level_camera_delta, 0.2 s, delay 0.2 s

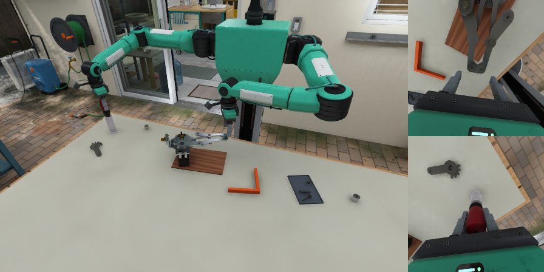R -560 580 1040, 1 100 -1, -62 1 78, 37. L 93 590 818, 1 100 0, -11 0 99, 68. Base. Camera 1510, -2 61 79, 100 3 0

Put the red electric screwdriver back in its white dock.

R499500500500500500519 L500500500 B500500500
